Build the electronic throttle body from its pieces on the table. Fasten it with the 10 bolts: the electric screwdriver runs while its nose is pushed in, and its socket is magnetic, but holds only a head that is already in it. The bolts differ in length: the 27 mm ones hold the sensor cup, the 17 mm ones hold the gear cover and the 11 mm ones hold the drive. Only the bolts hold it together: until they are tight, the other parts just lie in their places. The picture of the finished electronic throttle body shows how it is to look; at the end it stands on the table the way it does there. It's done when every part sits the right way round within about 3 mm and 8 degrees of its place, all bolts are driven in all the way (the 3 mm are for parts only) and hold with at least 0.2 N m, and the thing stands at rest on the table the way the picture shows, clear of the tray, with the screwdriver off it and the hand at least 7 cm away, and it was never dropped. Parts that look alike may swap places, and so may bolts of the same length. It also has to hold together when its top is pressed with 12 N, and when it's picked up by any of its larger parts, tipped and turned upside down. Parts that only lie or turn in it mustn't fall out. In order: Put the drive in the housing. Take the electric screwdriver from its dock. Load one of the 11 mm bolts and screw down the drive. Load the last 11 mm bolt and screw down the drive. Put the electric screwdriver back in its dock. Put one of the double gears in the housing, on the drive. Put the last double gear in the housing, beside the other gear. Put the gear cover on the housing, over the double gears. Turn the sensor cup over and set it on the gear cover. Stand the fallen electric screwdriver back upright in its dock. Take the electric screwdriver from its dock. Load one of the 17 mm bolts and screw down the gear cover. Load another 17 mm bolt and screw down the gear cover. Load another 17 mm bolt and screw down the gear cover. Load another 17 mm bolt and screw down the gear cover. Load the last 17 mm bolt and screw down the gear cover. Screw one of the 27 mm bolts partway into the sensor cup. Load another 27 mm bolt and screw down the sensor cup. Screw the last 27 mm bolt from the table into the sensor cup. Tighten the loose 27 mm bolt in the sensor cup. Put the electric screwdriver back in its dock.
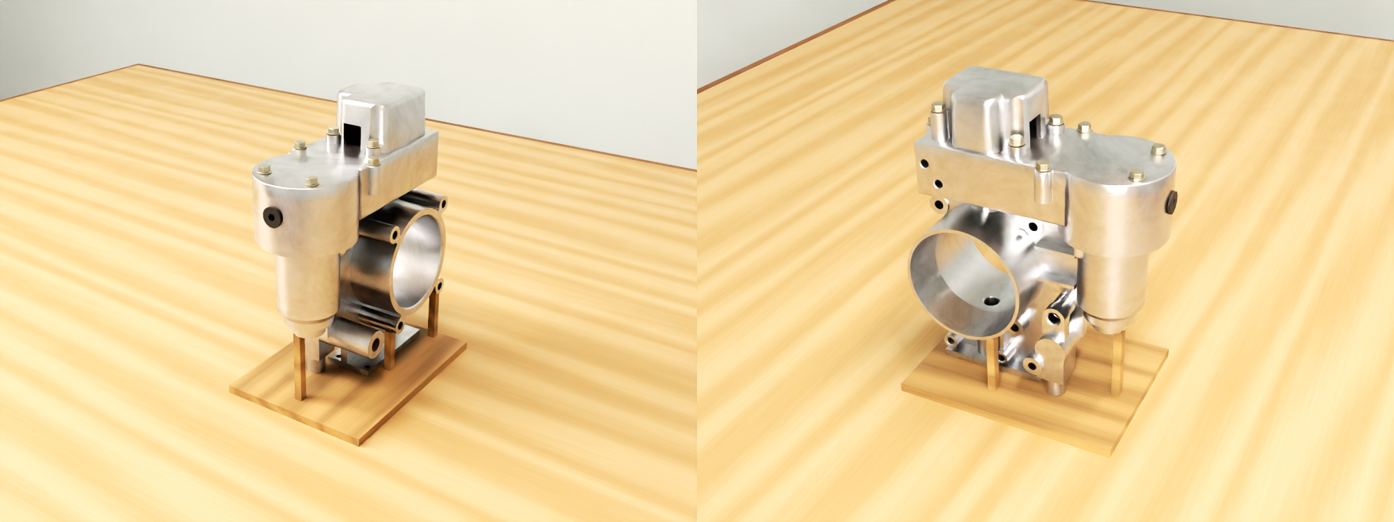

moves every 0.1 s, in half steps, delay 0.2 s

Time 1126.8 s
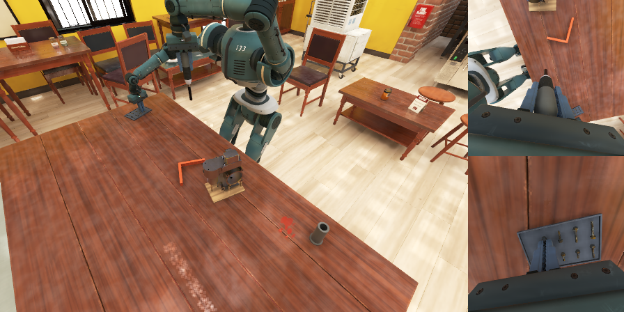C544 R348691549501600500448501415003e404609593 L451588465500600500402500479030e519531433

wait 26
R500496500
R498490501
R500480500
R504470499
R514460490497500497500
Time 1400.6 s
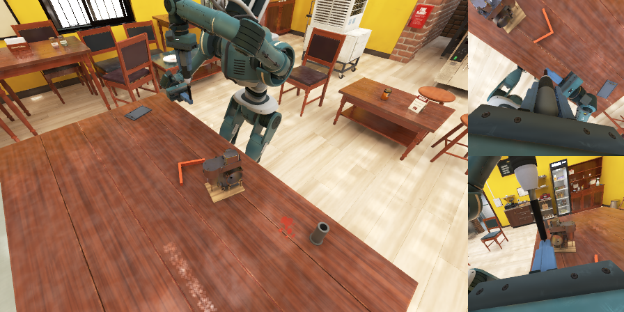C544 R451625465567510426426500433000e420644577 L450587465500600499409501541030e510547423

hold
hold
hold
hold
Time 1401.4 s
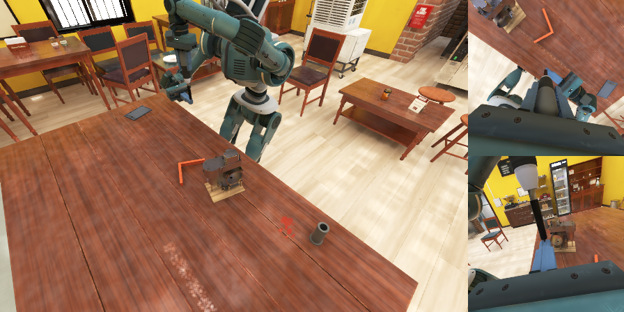C544 R451625465567510426426500433000e420644577 L450587465500600499409501541030e510547423

hold
hold
hold
hold
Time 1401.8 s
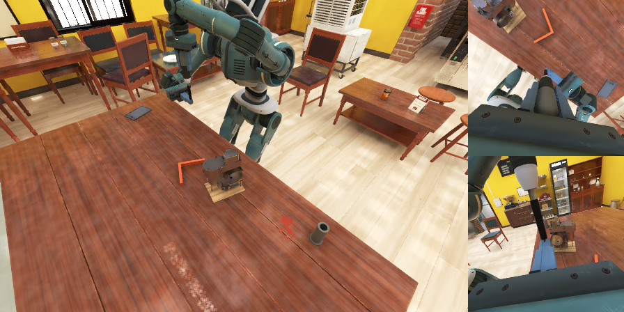C544 R451625465567510426426500433000e420644577 L450587465500600499409501541030e510547423

hold
hold
hold
hold
hold
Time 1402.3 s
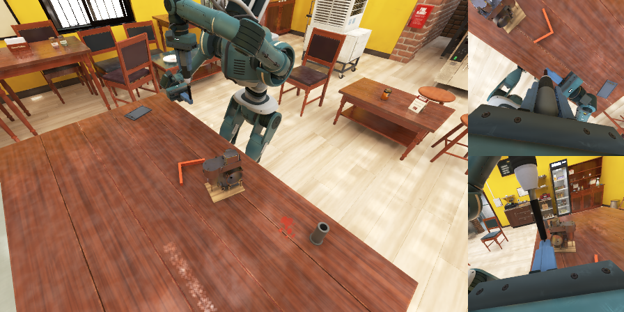C544 R451625465567510426426500433000e420644577 L450587465500600498409501541030e510547423

hold
hold
hold
hold
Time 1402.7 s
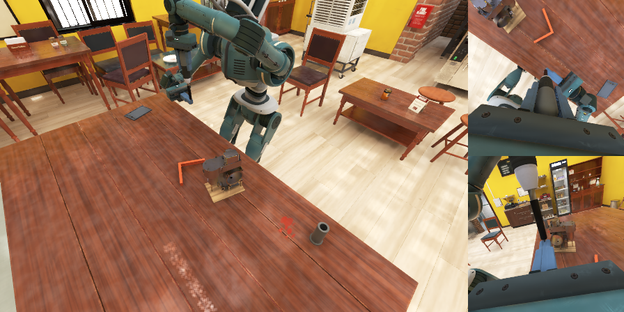C544 R451625465567510426426500433000e420644577 L450587465500600499409501541030e510547423

hold
hold
hold
hold
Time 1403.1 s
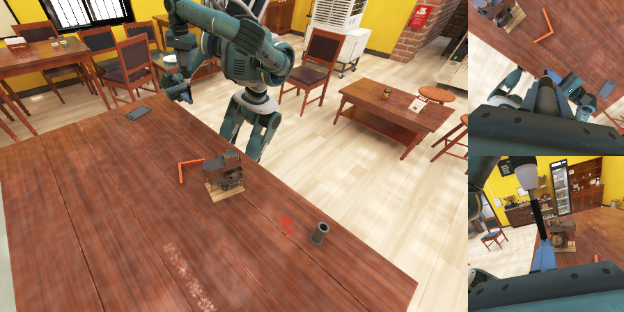C544 R451625465567510426426500433000e420644577 L450587465500600499409501541030e510547423

hold
hold
hold
hold
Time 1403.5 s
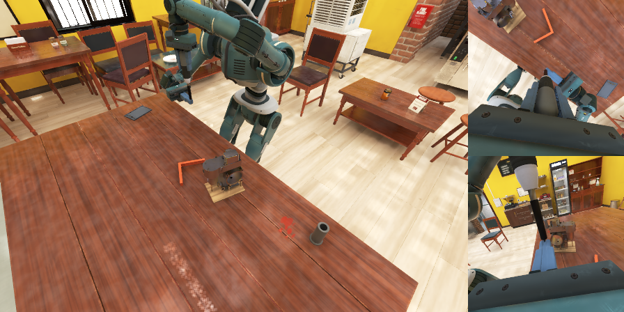C544 R451625465567510426426500433000e420644577 L450587465500600499409501541030e510547423

hold
hold
hold
hold
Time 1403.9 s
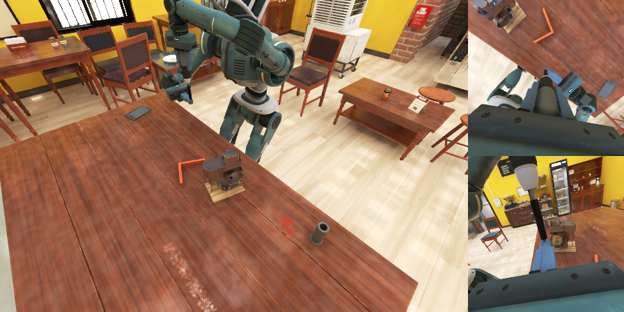C544 R451625465567510426426500433000e420644577 L450587465500600499409501541030e510547423

hold
hold
hold
hold
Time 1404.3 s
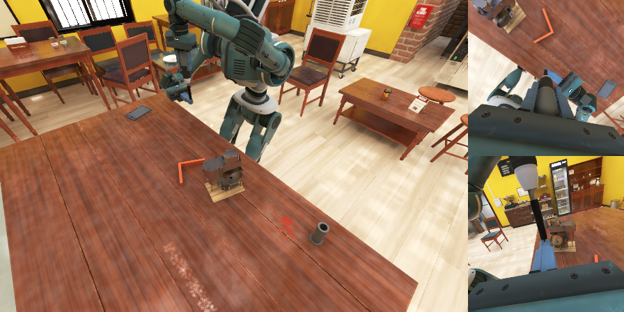C544 R451625465567510426426500433000e420644577 L450587465500600499409501541030e510547423

hold
hold
hold
hold
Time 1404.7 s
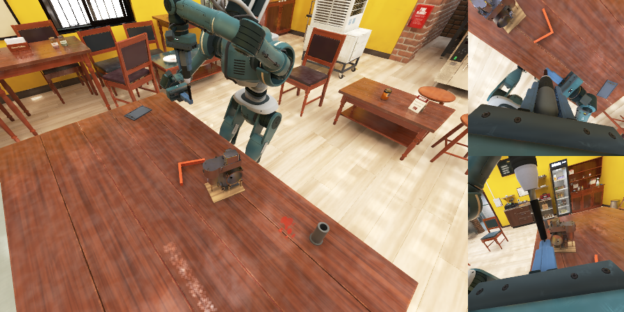C544 R451625465567510426426500433000e420644577 L450587465500600499409501541030e510547423

hold
hold
R500500500500500500514
R500500500500500500506
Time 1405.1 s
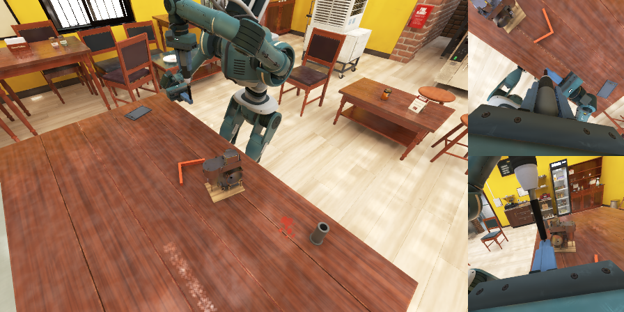C544 R451625465567510426426500433000e420644577 L450587465500600499409501541030e510547423

hold
hold
R500500500500500500506
hold
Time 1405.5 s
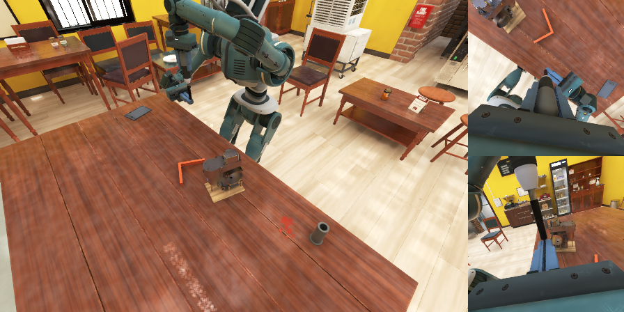C544 R451625465567510426426500433003e420644577 L450587465500600499409501541030e510547423

R500500500500500500504
hold
R499498502
R495498506
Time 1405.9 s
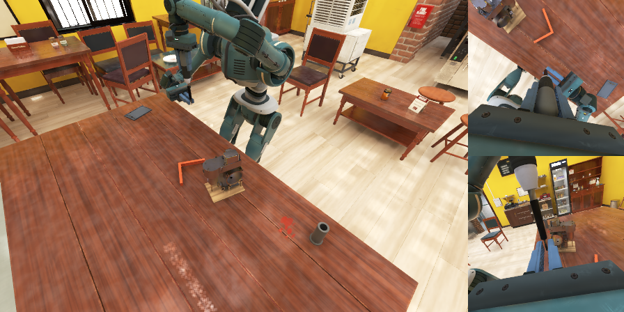C544 R451625465567510426426500433010e420644576 L450587465500600499409501541030e510547423

R489498512 L502498499
R481498520502500499500 L507498494500502500500
R471502529506502498500 L514498485500506500500
R459508537515504494500 L525500472500512500500
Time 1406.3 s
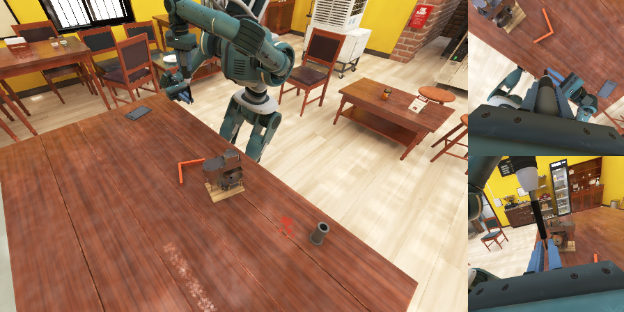C544 R450624466567510426426501433010e420643578 L450587465500600499409501541030e510547423

R446516543526508490500 L537502456500516500500
R434528545540512486500 L549502440500520500500
R425536543549516481500 L557502427500524500500
R421542542556520477500 L563500423500528500500
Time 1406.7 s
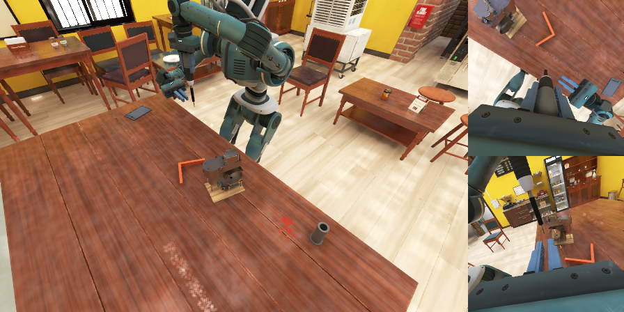C544 R441626474565516425424511436010e418638586 L455587459500600499412501548030e516548418

R418546545562522475500 L566500422500530500500e585518464
R418548545563526475500 L566502422500530500500e593512474
R417548544562532477504 L568502421500528500500e595510482
R416548542561536480500 L568504421500528500500
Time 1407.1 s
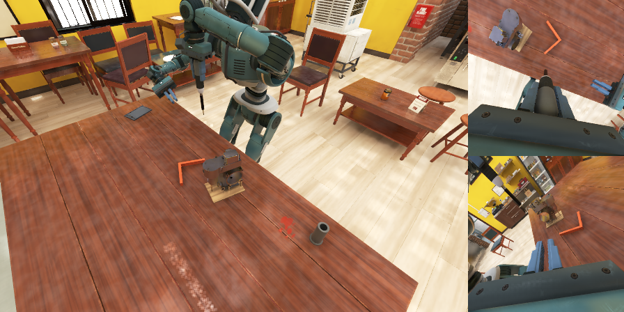C544 R424635483558536427421546459010e413627595 L468588443499600499423500564030e532554409

R415548544559540480500 L566504422498530501500
R413550545557544481500 L566506422498530501500
R414552547555546481500 L567504424500528500500e574532497
R412552547554550484500 L562508427500526500500
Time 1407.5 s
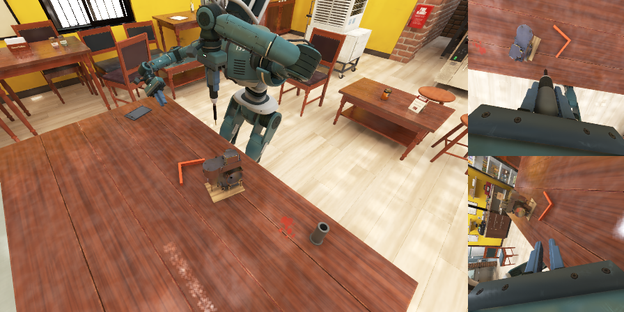C544 R406645493548558434426567505014e409617598 L482589426498600499439500579030e551559405

R411550545550554487503 L552514436500524500500
R411546545549556490500 L540522451498520499500
R414546547547558490495 L527528465498514499500
R414544547544560493500 L517530480500508500500
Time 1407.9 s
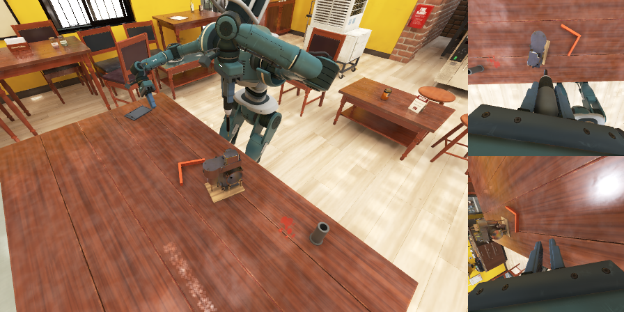C544 R387656503534577446446563556017e407614597 L495592410498600499456500590030e565566404

R414544547539560497500 L507528489
R412544549535564500500 L503520497
R412544549534566502500 L500512500
R414544549531566505500
